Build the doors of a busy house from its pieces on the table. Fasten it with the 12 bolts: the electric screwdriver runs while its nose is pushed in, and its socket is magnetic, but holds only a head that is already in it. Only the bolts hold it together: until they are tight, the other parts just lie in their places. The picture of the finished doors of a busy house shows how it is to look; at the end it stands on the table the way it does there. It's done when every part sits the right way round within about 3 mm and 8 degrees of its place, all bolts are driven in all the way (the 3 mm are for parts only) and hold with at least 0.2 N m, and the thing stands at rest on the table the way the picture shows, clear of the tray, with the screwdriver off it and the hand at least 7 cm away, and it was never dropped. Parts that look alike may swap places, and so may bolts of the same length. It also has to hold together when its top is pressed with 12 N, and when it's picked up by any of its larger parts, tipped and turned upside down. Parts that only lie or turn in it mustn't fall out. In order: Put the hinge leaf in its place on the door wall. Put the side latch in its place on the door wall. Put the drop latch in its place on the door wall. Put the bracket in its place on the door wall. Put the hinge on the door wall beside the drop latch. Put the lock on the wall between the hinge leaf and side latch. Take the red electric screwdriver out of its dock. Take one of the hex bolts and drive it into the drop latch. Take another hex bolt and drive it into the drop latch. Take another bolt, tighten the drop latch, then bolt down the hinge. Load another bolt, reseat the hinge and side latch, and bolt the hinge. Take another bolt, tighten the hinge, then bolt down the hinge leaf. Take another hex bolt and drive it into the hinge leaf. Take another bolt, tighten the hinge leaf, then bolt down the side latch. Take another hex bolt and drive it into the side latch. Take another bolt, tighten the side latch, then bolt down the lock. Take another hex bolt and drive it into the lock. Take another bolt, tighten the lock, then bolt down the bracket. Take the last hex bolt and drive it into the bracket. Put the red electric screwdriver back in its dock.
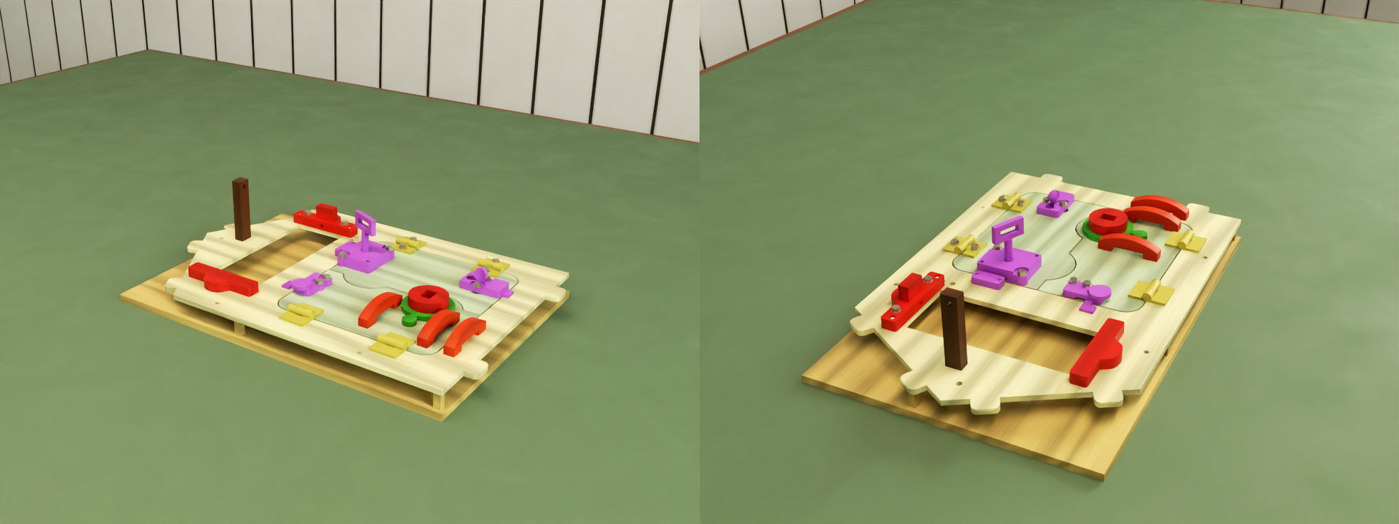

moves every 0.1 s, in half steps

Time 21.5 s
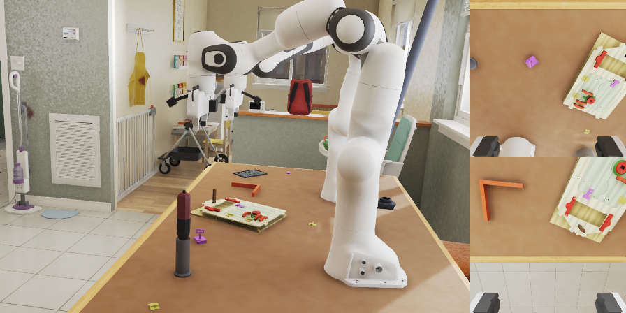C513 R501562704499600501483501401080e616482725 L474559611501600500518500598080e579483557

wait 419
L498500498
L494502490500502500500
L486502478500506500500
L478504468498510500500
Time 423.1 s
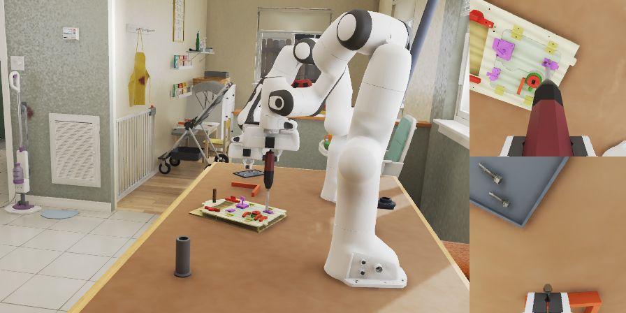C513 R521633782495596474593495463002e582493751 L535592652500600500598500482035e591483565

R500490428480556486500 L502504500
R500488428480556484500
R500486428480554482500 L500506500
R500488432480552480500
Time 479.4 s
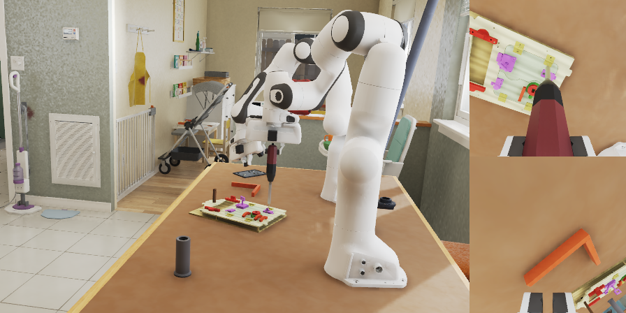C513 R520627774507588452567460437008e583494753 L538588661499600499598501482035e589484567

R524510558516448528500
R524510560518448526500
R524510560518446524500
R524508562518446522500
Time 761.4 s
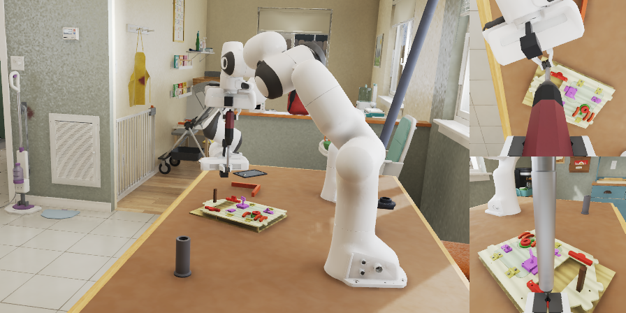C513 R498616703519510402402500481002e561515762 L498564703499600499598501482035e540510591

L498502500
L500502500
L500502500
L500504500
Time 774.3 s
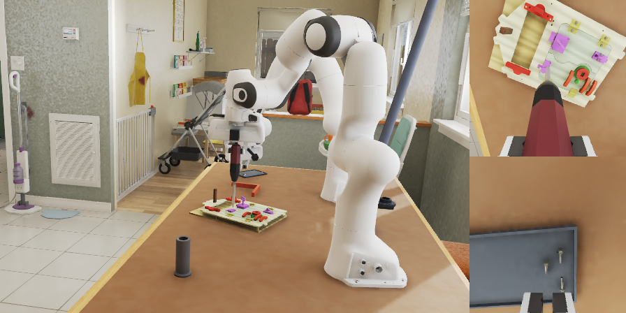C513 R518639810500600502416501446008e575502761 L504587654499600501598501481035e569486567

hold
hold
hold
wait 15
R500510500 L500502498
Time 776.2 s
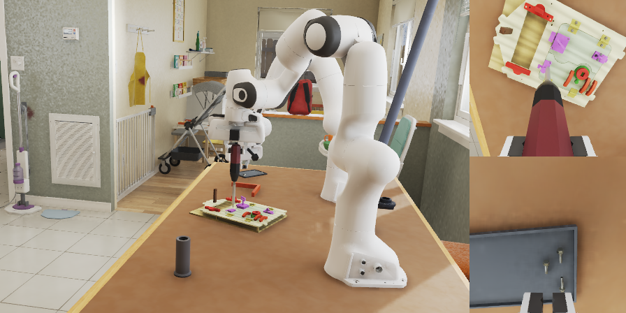C513 R518639810500600502416501446008e575502761 L504587654499600501598501481035e569486567

R502522500 L500506498
R502528500 L500508498
R502524500 L500504498
R500520500 L500502500
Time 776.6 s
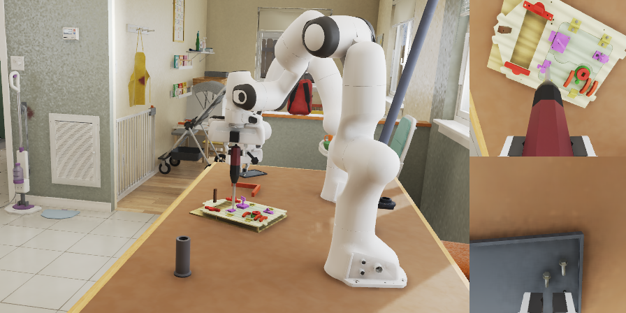C513 R518644810500600501416501446008e573505763 L504589653499600501598501481035e568486566

R502516502 L500500500
R502508502 L500502500
R502504502 L500502500
L502502500
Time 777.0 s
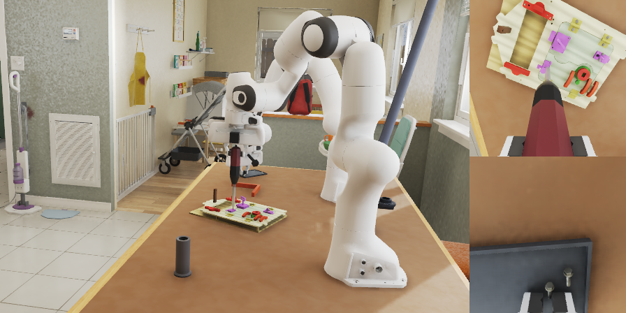C513 R518646810500600502416501446008e572506764 L504589653499600501598501481035e567486566

L502500500
R498500500 L500502498
hold
L500502500
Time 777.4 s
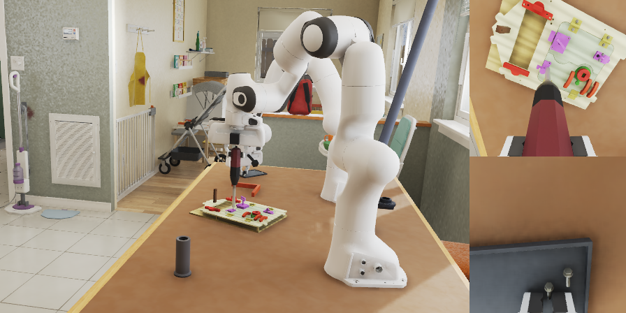C513 R518647810500600502416501446008e572506764 L505590653499600501598501481035e567486566

R500502498 L500502500
hold
hold
hold
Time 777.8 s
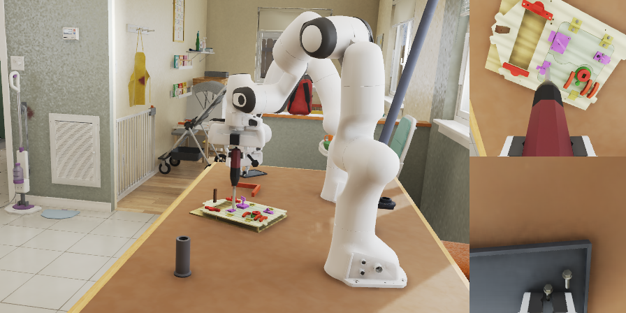C513 R518647810500600502416501446008e572506764 L505591653499600501598501481035e567486566

R502502500
L500496500
R500502500 L502496500
hold
R500502500500500500492 L500496502
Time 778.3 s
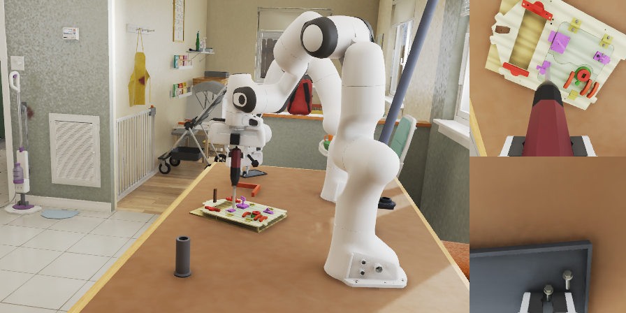C513 R518647810500600502416501446008e572506764 L505591653499600501598501481035e567486566

L498496502498500498500
hold
hold
L500498500
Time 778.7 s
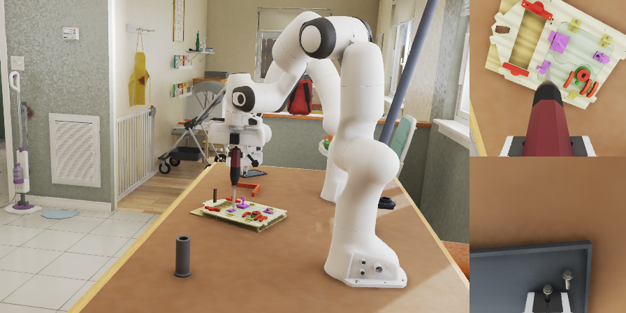C513 R518647810500600501416501446002e572506764 L505590653500600500598500481035e566486566

hold
hold
hold
hold
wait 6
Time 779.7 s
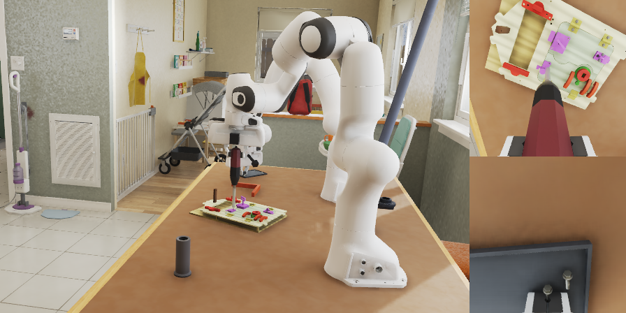C513 R518647810500600501416501446002e572506764 L505590653500600500598500481035e566486566

hold
hold
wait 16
R500496500
R500488500 L500500500
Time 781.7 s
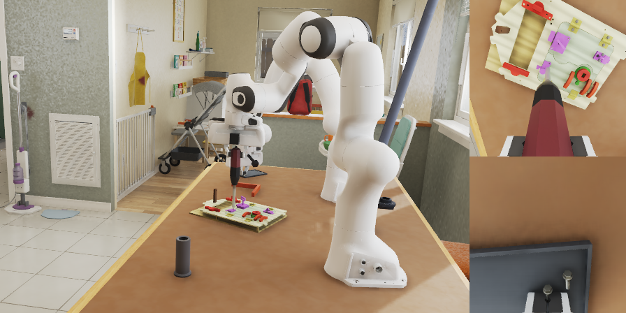C513 R518647810500600501416501446002e572506764 L505591653500600500598500481035e566486566

R498474498 L500502500
R498464494 L500504498
R494458474496502498500 L500504498
R490456452490504498500 L502504498
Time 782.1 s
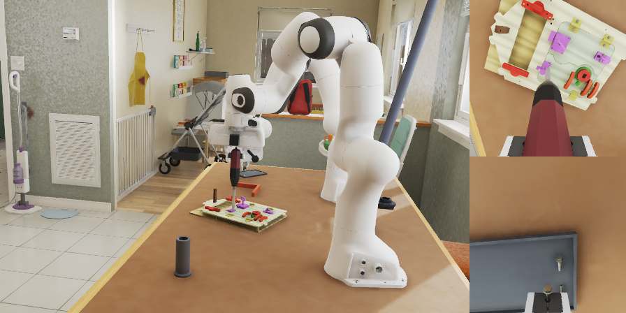C513 R518640807500600501415500447002e575502760 L504592653500600501598500481035e565487566

R484456430484506496500 L502502498
R482460416478508494500 L502502498
R478462408478508494500 L502504498
R474462408478508494500
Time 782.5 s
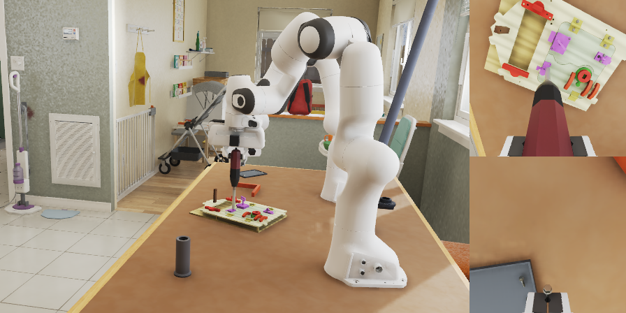C513 R514631790502599488412496452002e580496754 L505592653499600501598501481035e565486566

R474460406478508494500 L502504498
R476460404478508494500
R476456404478508494500
R476456404478508492500 L502504498
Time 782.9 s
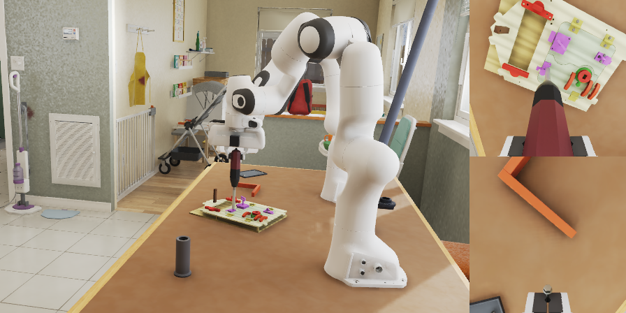C513 R509622770505596473409493459002e584492747 L505592653499600501598501481035e565486566

R476458404478508492500
R477466400476508492500
R480480402476508494500
R482498402478508492500 L500504500
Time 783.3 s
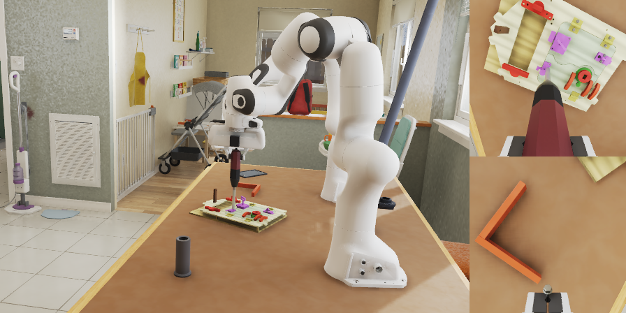C513 R504615749508590458406492466002e585490742 L505592653499600501598501481035e565486566

R481512398478508492500
R479522392478508492500 L500504498
R475526394478508492500e460522508 L502504496
R475530396478508490500
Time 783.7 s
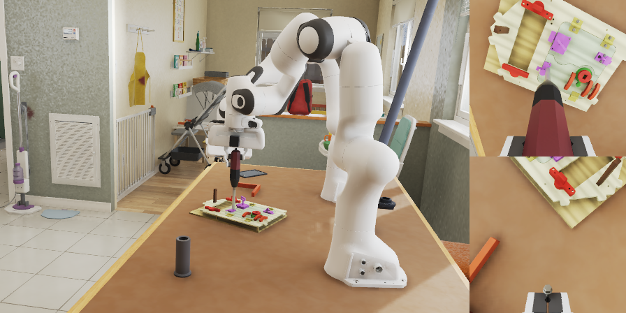C513 R500619727511582444404494472002e578494742 L504593653500600501598501481035e565487566

R475532400478508492500 L502504498
R478534402480506492500 L504506498
R480530406480506492500 L504506500
R480524410480506492500
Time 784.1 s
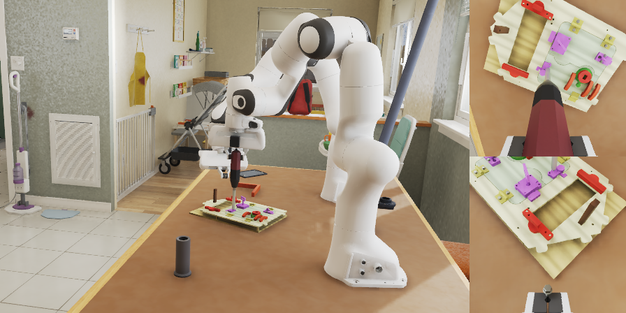C513 R495626706513572432403497478002e568501743 L505593653499600501598501481035e565487566

R482522422482508492500 L502504500
R486524432484506492500 L500504500
R488524444488504494500
R488522456 L500504498
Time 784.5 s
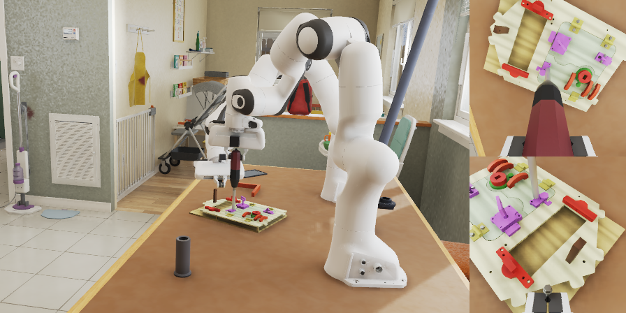C513 R492630691515563424402501481002e560508743 L505593653499600501598501481035e564487566

R492522470
R496522482
R500520490 L502504498
R502516492
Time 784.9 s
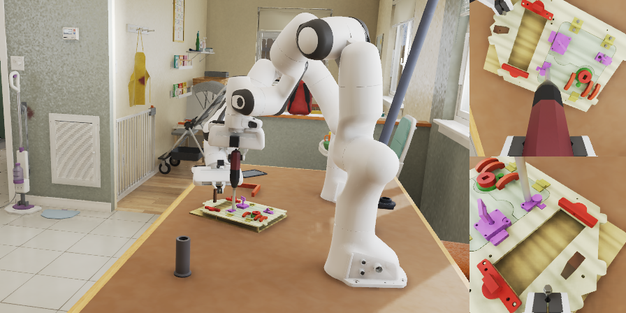C513 R491635686515563423402501482002e556511743 L504593653500600501598501481035e564487566

R502512494
R502510494
R502508496 L502502500
R502506498 L502498500
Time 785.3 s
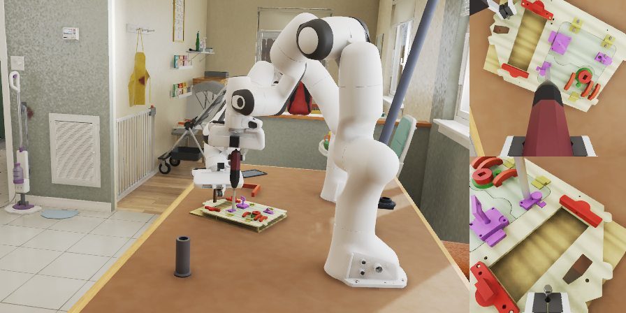C513 R492637685515563423402500482002e555513742 L505593653499600501598501481035e564487566

R502506500
R502506500 L500498500
R502506500
R502508500 L500498500
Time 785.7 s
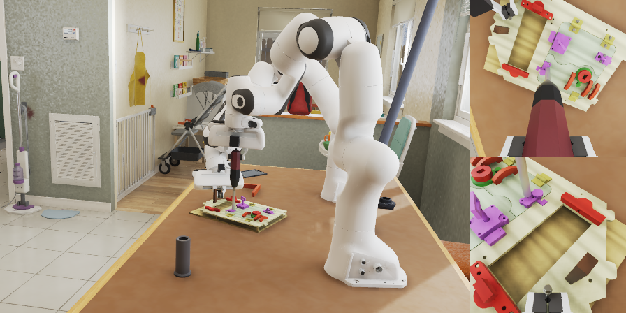C513 R492638685514563423402500482002e555513743 L505593653500600501598501481035e564487566

R500508500
hold
hold
R500502500
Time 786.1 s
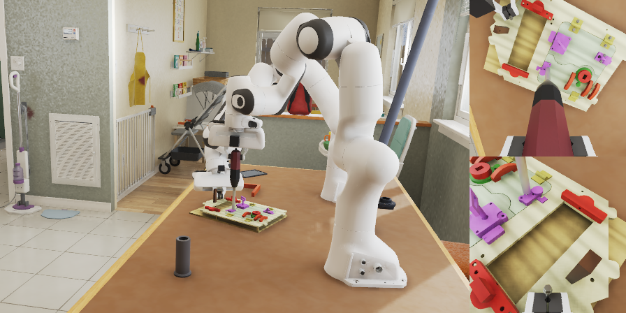C513 R492640685514563423402500482002e554514743 L505593653500600501598501481035e564487566

hold
hold
R500502502
hold
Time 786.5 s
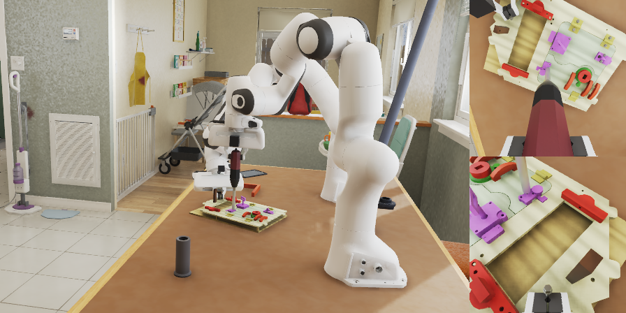C513 R492640685514563423402500482002e554514743 L505593653500600501598501481035e564487566

R500502500
hold
R500504500
R498504500
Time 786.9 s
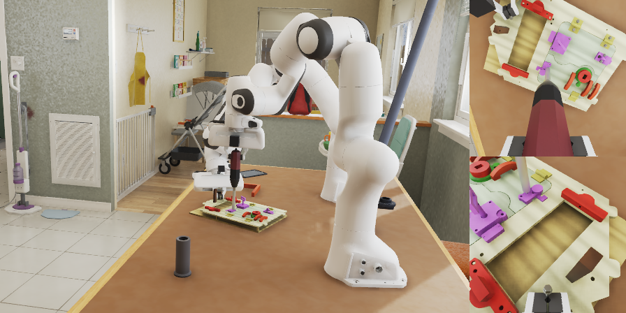C513 R492640685515563423402500482002e554515743 L505593653500600501598501481035e564487566

R498506500
R500508500
hold
hold
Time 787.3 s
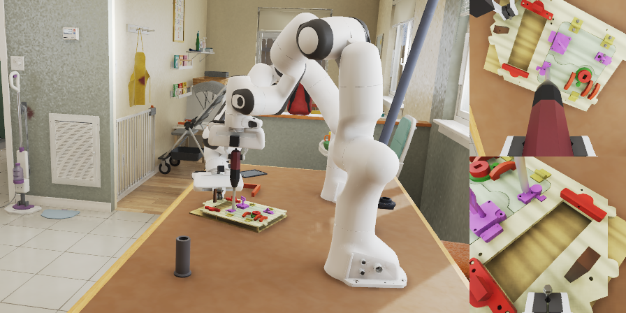C513 R492640685514563423402500482002e554515743 L505593653500600501598501481035e564487566

hold
hold
hold
hold
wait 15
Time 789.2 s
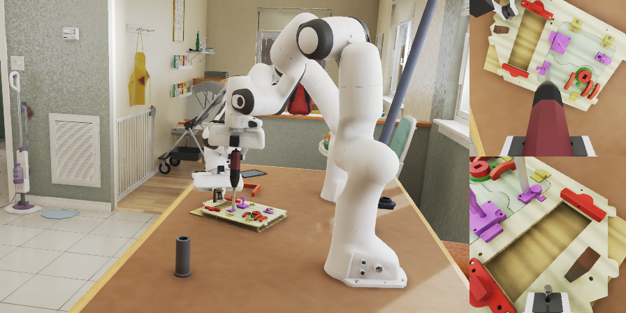C513 R492640685514563423402500482002e554515743 L505593653500600501598501481035e564487566

L500494500
L500490500
L500486500
L500484500
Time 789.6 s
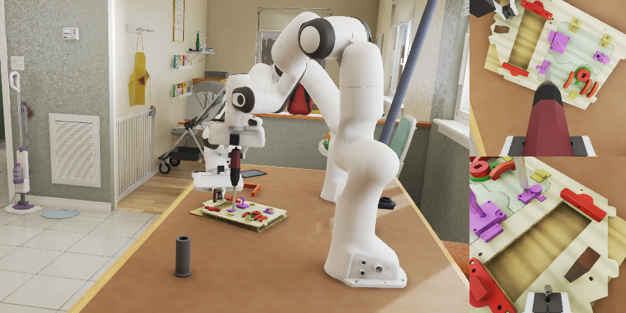C513 R492640685514563423402500482002e554515743 L505591653500600500598500481035e565486566

L500486500
L498486500
L498480500
L498474502
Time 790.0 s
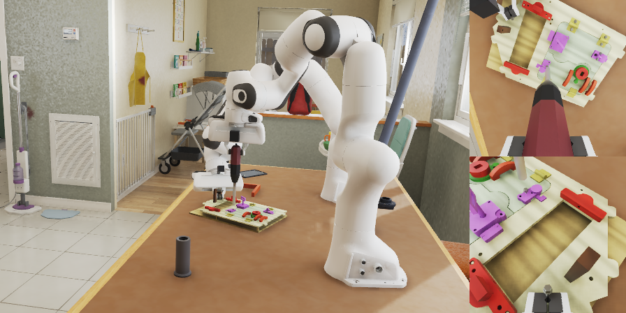C513 R492640685514563423402500482002e554515743 L505587653500600500598500481035e568486566

R502504500 L500470502
R502498502 L500470502
R502488504 L502474502
R500478508 L500480500
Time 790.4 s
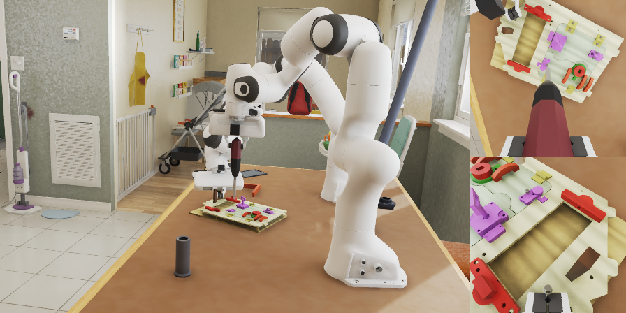C513 R492638685514563423402500482002e554514743 L505582654500600500598500481035e574485568

R496468516 L498482506
R496458526 L496482518
R500452532488500498500 L496476536
R508452536470500494500 L494470550502500500500e438512488
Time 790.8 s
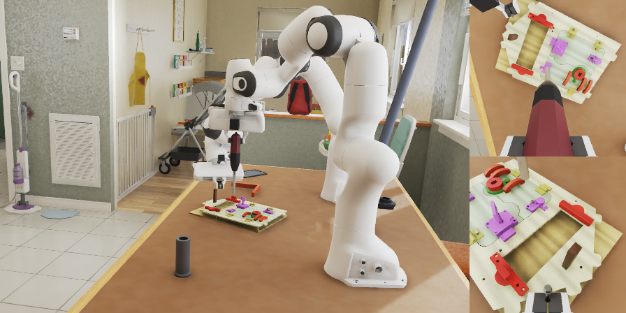C513 R492630691515558420402500482002e559509744 L504578659500600500598500481035e571485567

R514458538456500492500 L490462564
R518460536454500492500 L486454576
R518466530458500492500 L488452584
R514472526464498492500 L488454584
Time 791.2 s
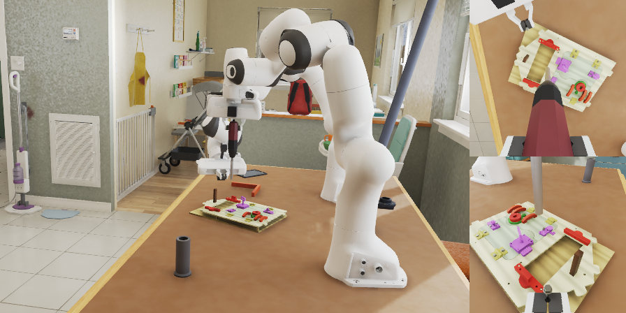C513 R495621698517531407402500482002e561511755 L501568675500600501598500482035e554491568

R512478520470498494500e500524542 L488456584
R510480516476500496500 L486460582
R508484512482500496500 L488466574
R506488510486500496500 L492474562
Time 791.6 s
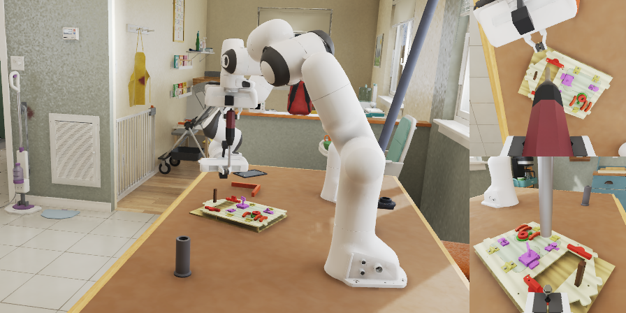C513 R497617701518516403402500482002e561514761 L499561692500600501598500481035e543501579

R504490510488500498500 L496482550
R504492508490500500500 L496490542
R502496504 L496496534
L496498528
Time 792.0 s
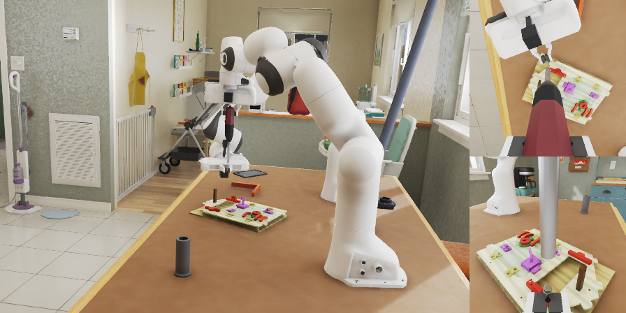C513 R498616703518510402402500482002e561516764 L498559700500600501598500481035e540507587

L496496522
L498496516
L498498510
hold
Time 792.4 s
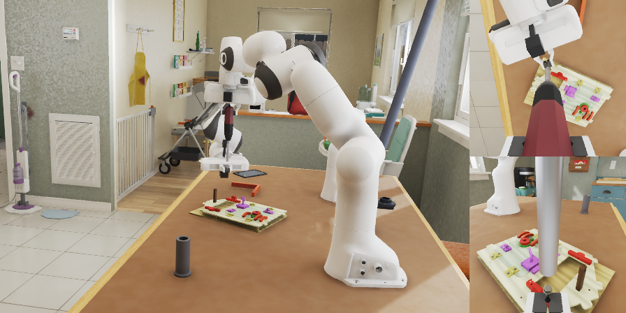C513 R498616703518510402402500482002e561516764 L497559703500600501598500481035e540510591

hold
hold
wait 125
L500502498
L502510494
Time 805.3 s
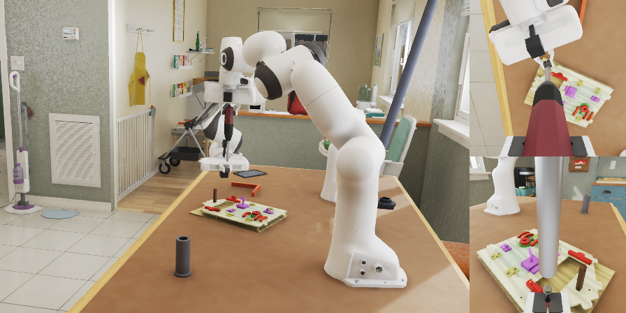C513 R498616703518510402402500482002e561516764 L497559703500600501598500481035e540510591

L502514494
L500514494
L500510496
R500498500 L500506498
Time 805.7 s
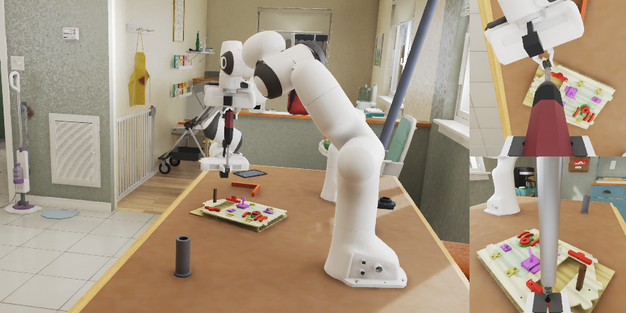C513 R498616703518510402402500482002e561516764 L497563702500600501598500481035e539509589

L502504500
L500502500
L498502502
hold
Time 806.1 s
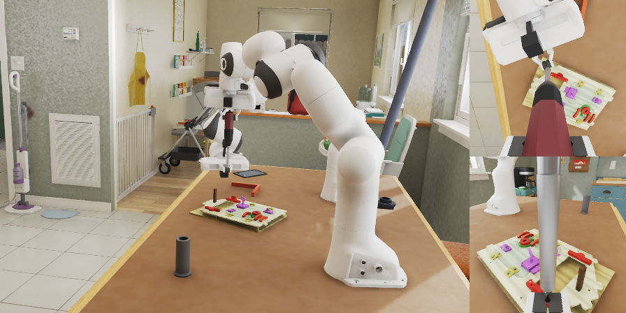C513 R498616703518510402402500482002e561516763 L497564702500600501598500481035e539509589

L500500500
L500500500
L500502500
L500504500
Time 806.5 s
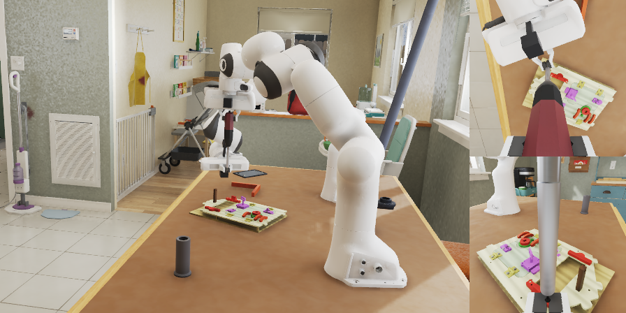C513 R498616703518511402402500482002e561516764 L497565702500600501598500481035e539510589

L500504500
L500506498
L502506498
L502506498
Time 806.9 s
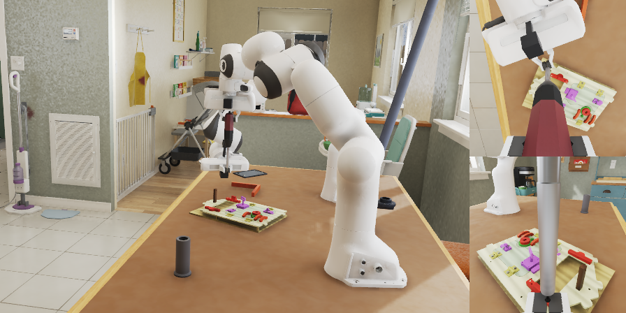C513 R498616703518511402402500482002e561516763 L497565702500600501598500481035e539509589

L500506500
L498508500
hold
hold
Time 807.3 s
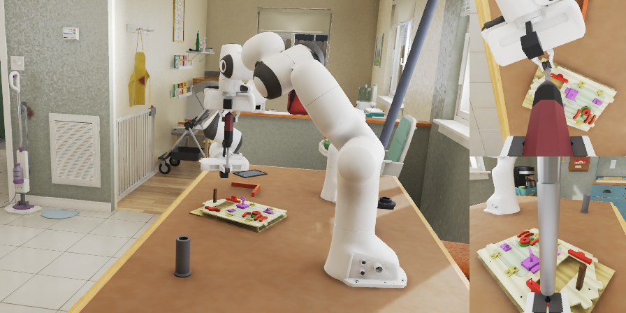C513 R498616703518511402402500482001e561516763 L497566702500600501598500481035e539510589

hold
hold
hold
hold
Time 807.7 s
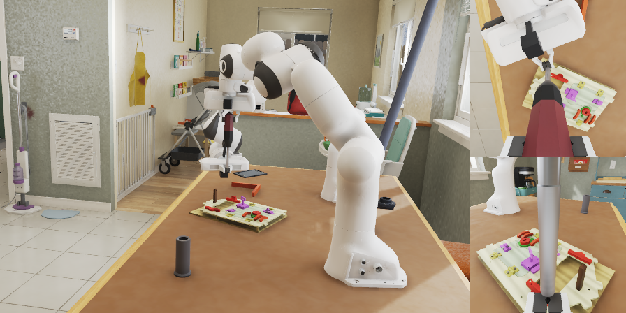C513 R498616703518511402402500482001e561516763 L497566702500600501598500481035e539510589

L500502500
L500498500
L500496500
L500496500
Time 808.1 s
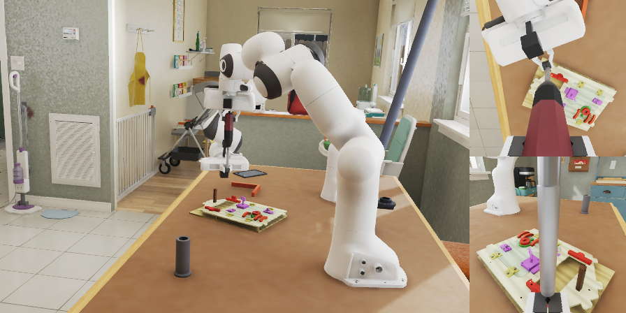C513 R498616703518510402402500482001e561516763 L497565702500600501598500481035e539510589

L500496500
hold
hold
hold
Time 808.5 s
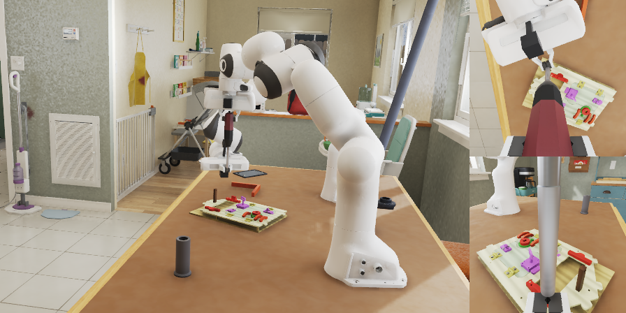C513 R498616703518510402402500482001e561516763 L497565702500600501598500481035e539509589

hold
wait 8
R500502500500500500514
R500502500500500500510 L500496500
L500494500
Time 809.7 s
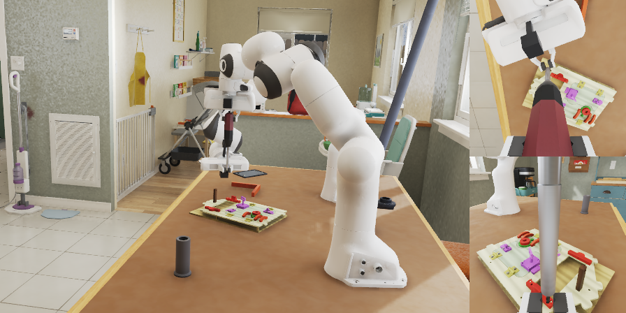C513 R498616703518510402402500482012e561516764 L497565702500600501598500481035e539509589

hold
hold
hold
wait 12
R500500504 L502496496
